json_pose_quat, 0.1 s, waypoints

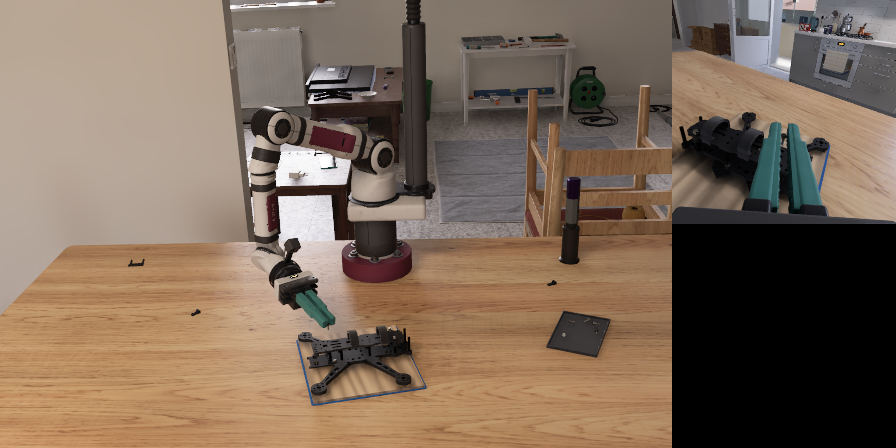R 420 -79 95, 79 58 -19, 60 -80 2, 6. Camera 1703 94 830, -92 -10 -38, -9 99 -6
{"arm": {"position": [0.420, -0.079, 0.095], "rotation": [0.193, -0.729, -0.247, -0.608], "gripper": 0.006}}

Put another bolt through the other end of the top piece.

{"arm": {"position": [0.418, -0.083, 0.071], "rotation": [0.196, -0.737, -0.228, -0.606], "gripper": 0.000}}
